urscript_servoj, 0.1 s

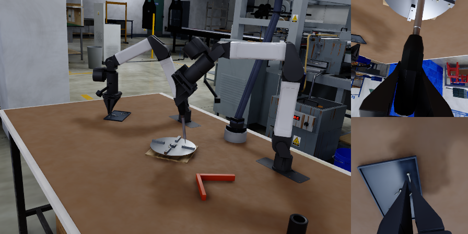R joints -39 25 94 61 90 96, 382 -503 31, 0 0 -100, 71 -70 0, 6. L joints 50 1 93 44 91 1, 322 -10 206, 45 -51 -73, 75 66 0, 29. Camera 1032 922 531, -57 -76 -31, -81 58 6
servoj([-0.6769, 0.4370, 1.6483, 1.0587, 1.5723, 1.6747]) # right
rq_move(236) # right
servoj([0.8744, 0.0130, 1.6159, 0.7623, 1.5873, 0.0123]) # left
rq_move(158) # left

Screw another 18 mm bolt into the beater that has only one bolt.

servoj([-0.6769, 0.4419, 1.6589, 1.0451, 1.5723, 1.6758]) # right
servoj([0.8730, 0.0124, 1.6213, 0.7566, 1.5866, 0.0119]) # left
rq_move(194) # left
